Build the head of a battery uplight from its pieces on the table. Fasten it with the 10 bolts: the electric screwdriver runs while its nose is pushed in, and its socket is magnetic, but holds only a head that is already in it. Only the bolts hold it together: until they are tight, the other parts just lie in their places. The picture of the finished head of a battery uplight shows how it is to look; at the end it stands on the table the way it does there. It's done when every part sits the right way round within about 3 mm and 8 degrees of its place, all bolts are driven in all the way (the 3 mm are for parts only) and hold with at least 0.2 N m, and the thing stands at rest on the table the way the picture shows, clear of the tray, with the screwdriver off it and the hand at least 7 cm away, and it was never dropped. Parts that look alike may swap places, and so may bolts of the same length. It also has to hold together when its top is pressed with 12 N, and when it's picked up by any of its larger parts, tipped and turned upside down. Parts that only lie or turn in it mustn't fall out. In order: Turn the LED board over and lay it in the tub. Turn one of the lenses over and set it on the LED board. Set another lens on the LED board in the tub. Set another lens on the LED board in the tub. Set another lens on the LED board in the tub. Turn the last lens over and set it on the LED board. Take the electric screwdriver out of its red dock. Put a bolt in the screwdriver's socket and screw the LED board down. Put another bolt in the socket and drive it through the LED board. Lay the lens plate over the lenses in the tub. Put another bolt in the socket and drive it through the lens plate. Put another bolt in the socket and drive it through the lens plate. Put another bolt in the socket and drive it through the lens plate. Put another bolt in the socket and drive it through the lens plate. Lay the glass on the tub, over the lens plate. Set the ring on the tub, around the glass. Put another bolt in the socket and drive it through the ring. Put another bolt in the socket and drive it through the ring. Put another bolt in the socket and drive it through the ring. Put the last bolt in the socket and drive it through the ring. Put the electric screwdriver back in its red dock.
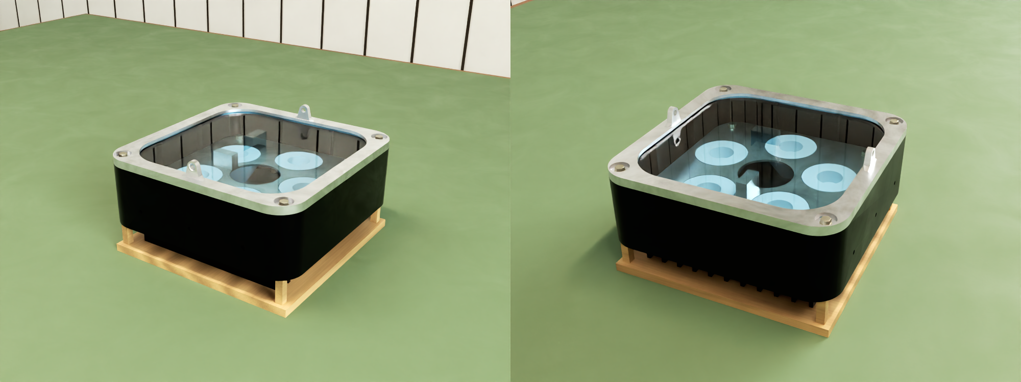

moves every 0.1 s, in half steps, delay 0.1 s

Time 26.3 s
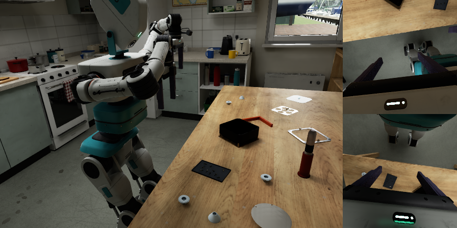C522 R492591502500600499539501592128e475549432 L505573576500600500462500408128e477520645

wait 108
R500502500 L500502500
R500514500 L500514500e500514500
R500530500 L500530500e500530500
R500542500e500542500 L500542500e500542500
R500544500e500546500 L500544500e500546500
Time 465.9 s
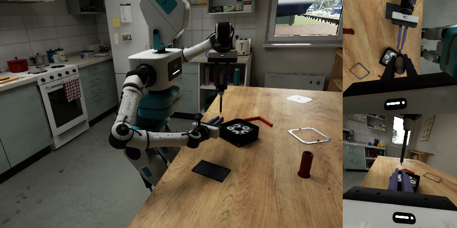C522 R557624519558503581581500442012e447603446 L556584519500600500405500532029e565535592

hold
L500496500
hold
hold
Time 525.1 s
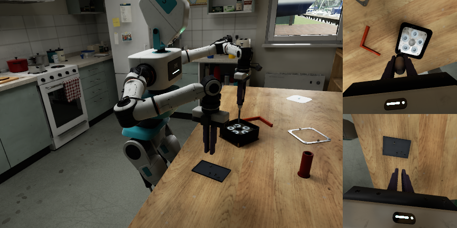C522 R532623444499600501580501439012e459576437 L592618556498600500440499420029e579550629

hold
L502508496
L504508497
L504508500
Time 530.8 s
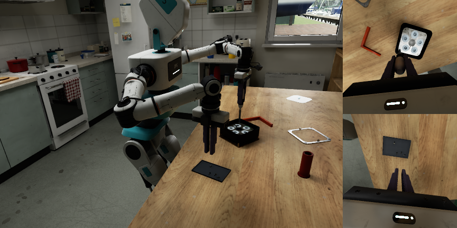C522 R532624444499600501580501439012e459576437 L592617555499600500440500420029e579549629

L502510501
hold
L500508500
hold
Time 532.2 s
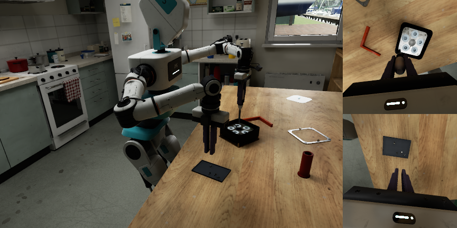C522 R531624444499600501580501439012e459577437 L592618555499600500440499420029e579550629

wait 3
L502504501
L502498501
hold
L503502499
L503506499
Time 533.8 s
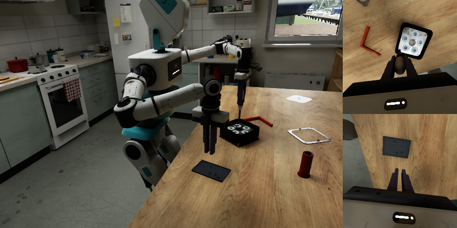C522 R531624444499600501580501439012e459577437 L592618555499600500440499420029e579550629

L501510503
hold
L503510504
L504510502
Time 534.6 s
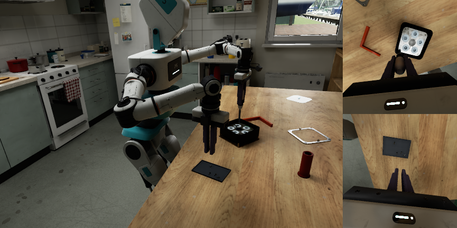C522 R531624444499600501580501439012e459577437 L592618556499600500440499420029e579550630

hold
hold
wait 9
L502506501
L502500501
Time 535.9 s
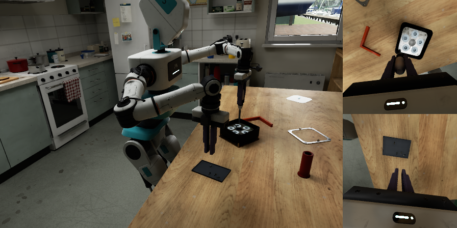C522 R531624444499600501580501439012e459577437 L592618556499600500440499420029e579550630

L503498499
hold
hold
L503508499
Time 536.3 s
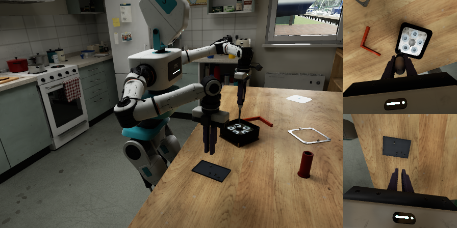C522 R532624444499600501580501439012e459577437 L592617556498600500440499420029e579550629

L503510499
L502510501
hold
L501508498
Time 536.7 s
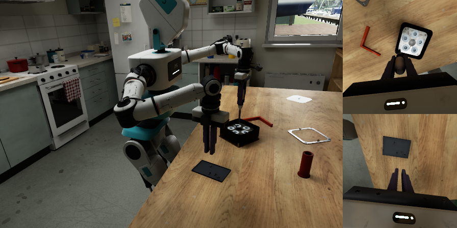C522 R531624444499600501580501439012e459576437 L592618556499600500441499419029e579550630

hold
L504510497
L503510499
L502510501
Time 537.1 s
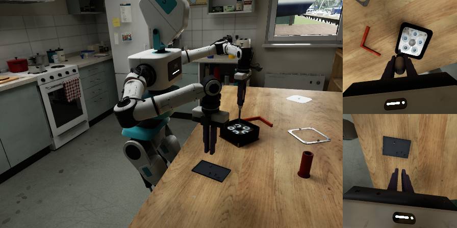C522 R531624444499600501580501439012e459577437 L592618555498600501440500420029e579550629

L501510503
L503510504
hold
hold
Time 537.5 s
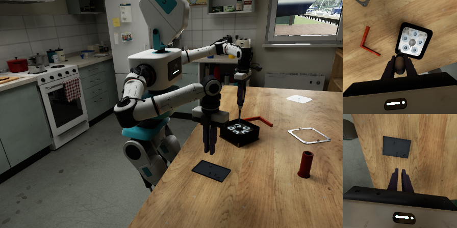C522 R531624444499600501580501439012e459577437 L592618556499600500440499420029e579550630

L503510499
hold
hold
L502510501
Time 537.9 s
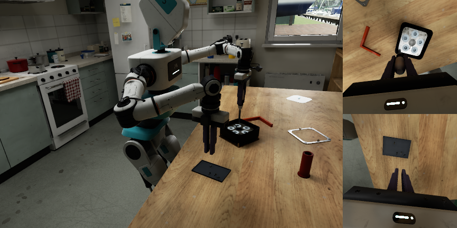C522 R531624444499600501580501439012e459577437 L592618556499600500440499420029e579550630

hold
hold
hold
hold
hold
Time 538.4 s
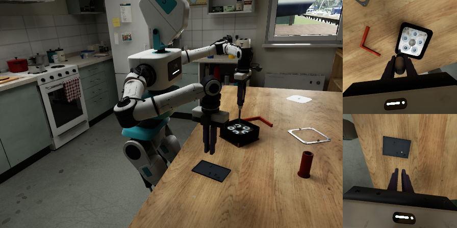C522 R531624444499600501580501439012e459577437 L592618555499600500440499420029e579550630

hold
hold
hold
hold
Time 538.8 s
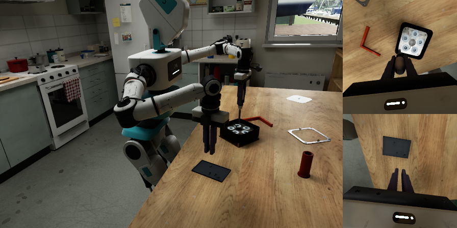C522 R531624444499600501580501439012e459577437 L592618556499600500440499420029e579550630

hold
L502508501
L502506501
L502502501
L500498500
L501494498
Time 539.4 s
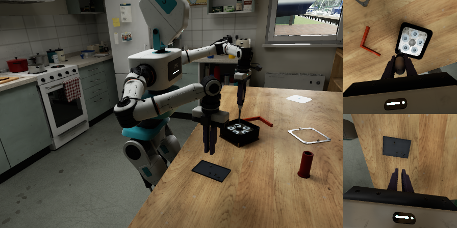C522 R532624444499600501580501439012e459577437 L592618556499600500440499420029e579550630

L501488498e496488498
L502482496
L502476496
L501482498
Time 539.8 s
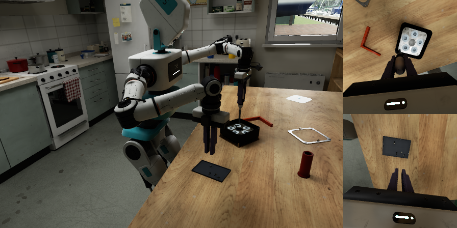C522 R532624444499600501580502439012e459577437 L593615555499600500440499420029e578548629

L501492498
L501494498
hold
hold
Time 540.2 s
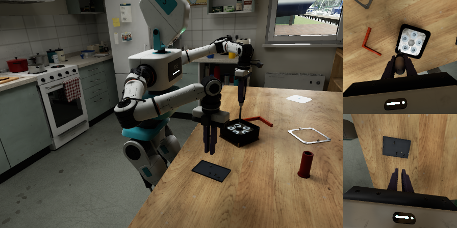C522 R532624444499600501580501439012e459577437 L593613555499600500440500420029e578548629

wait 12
L499500502
L499506506
L498510508
L497512505
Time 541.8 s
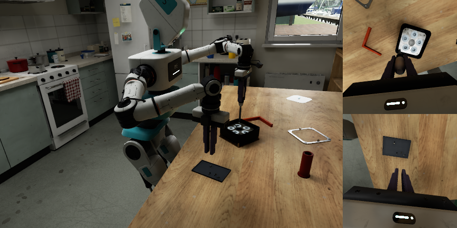C522 R532624444499600501580501439012e459577437 L593615556499600500440500420029e578548630

L500510500
L501508498
L499506497
L499508497
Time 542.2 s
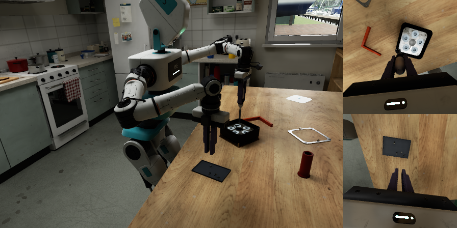C522 R532624444499600501580501439012e459577437 L593617556499600500440500420029e578549630

L501508498
L500510500
L500510500
L501510498
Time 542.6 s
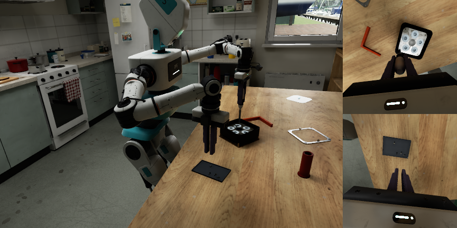C522 R532624444499600501580501439012e459577437 L592618555499600500440500420029e578550629

hold
hold
hold
hold
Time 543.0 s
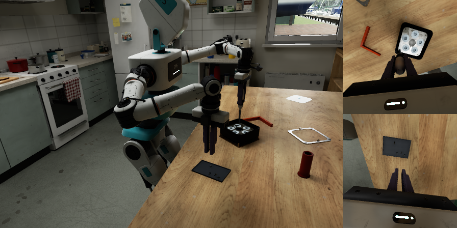C522 R531624444499600501580501439012e459577437 L592618555499600501440500420029e579550629

L502506501
hold
hold
L502506501
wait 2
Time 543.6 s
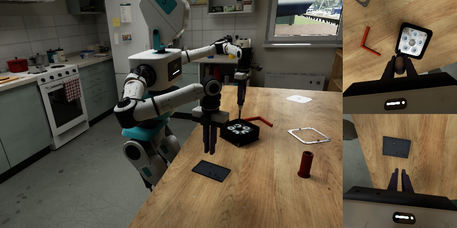C522 R531624444499600501580501439012e459577437 L592618555499600500440499420029e579550629

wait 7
L500504500
L500498500
L503498499
hold
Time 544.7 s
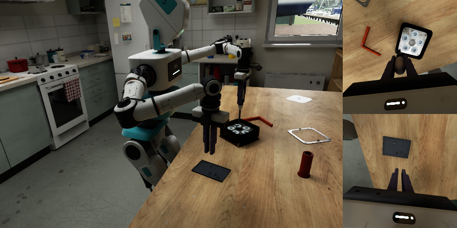C522 R532624444499600501580501439012e459577437 L592617555499600500440500420029e578550629

L503504499
L502508501
L502510501
hold
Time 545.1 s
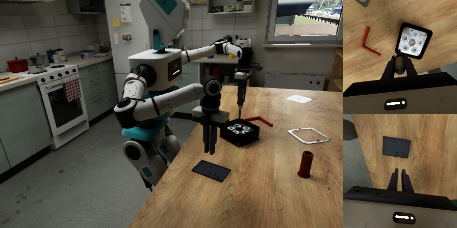C522 R531624444499600501580501439012e459577437 L592618555499600500440499420029e579550629

L500508500
L501508498
hold
L503508499
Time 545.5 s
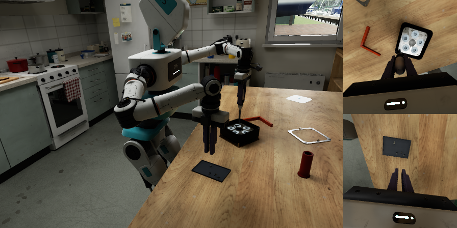C522 R531624444499600501580501439012e459577437 L592618555499600501440500420029e579550629

L502510501
L501510503
hold
L503508504
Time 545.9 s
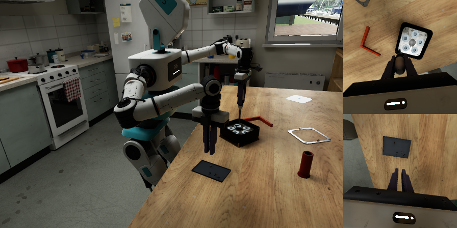C522 R531624444499600501580501439012e459577437 L592618555499600500440499420029e579550630

L504510502
L502510501
hold
hold
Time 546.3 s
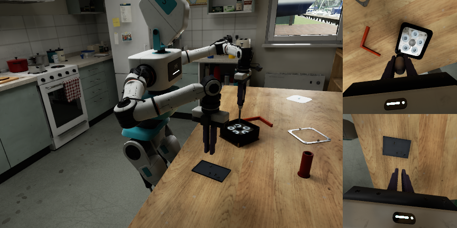C522 R531624444499600501580501439012e459577437 L592618556499600500440499420029e579550630

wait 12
L502508501
L500502500
L500498500
L503500499
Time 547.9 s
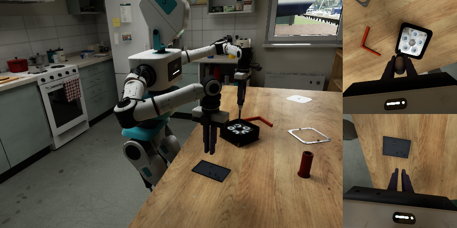C522 R532624444499600501580501439012e459577437 L592618555499600500440500420029e579550630

L503504499
L503508499
L502510501
L502510501
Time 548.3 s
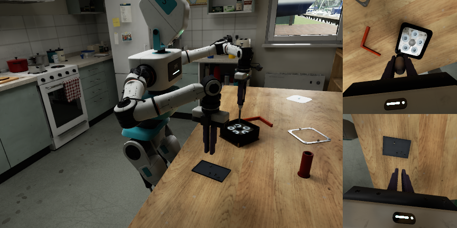C522 R531624444499600501580501439012e459577437 L592618555499600500440499420029e579550629

hold
L501508498
hold
L503510499
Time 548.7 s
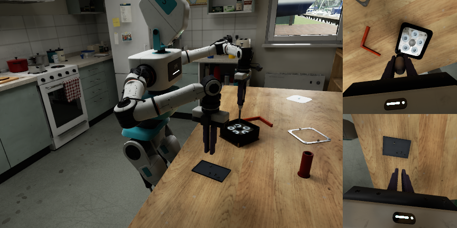C522 R532624444499600501580501439012e459577437 L592618555499600501440500420029e579550629

L504510502
L503510504
hold
hold
